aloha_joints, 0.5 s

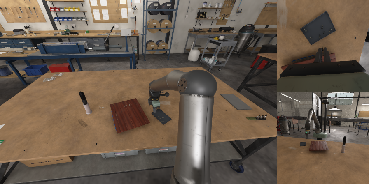R joints 17 32 20 100 -20 52 99, 565 -34 865, 1 -9 -100, -100 -7 0, 6. Torso joints 430. Base. Camera 19 142 1456, 80 -7 -60, -9 -100 0
[0.298, 0.554, 0.358, 1.737, -0.347, 0.913, 1.723, 0.05, 0.430, 0.000, 0.000, 0.000]

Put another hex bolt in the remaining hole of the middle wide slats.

[0.420, 0.639, 0.614, 1.678, -0.424, 0.977, 0.976, 0.00, 0.429, 0.000, 0.000, 0.000]
